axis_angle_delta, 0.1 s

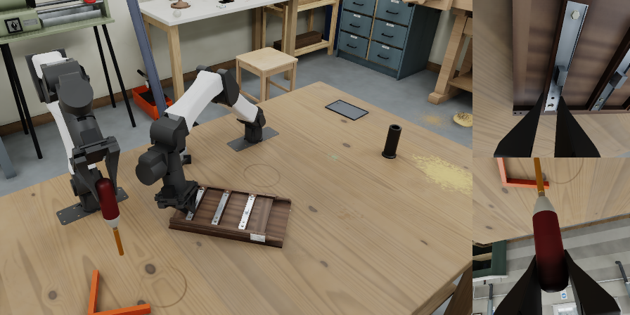R 359 -321 258, 71 -5 -70, 6 100 0, 35. L 286 -100 38, 28 -2 -96, 75 62 20, 21. Camera 1027 -464 782, -67 47 -58, 59 81 -2

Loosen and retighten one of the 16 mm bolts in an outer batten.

right position: 0.0 0.0 0.0; gripper: 3.0
left rotation: -0.30 0.49 -0.82 0.2; gripper: 2.1
